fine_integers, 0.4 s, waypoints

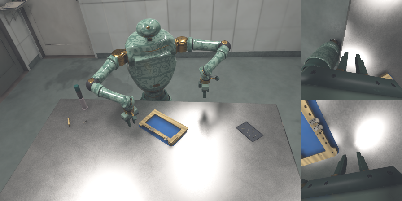R 519 -258 75, -3 -3 -100, 50 -86 1, 31. L 440 301 113, 0 0 -100, 94 -34 0, 22. Base. Camera 1681 -240 1282, -74 9 -66, 21 97 -11
51862,-25757,7489,30172,8149,-589,3073,43964,30055,11321,-25681,-18009,-24,2238,0,0,0

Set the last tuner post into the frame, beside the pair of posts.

51887,-25770,7443,30166,8159,-584,3073,43999,30030,11302,-25677,-18005,-30,2238,-2817,-6661,-416
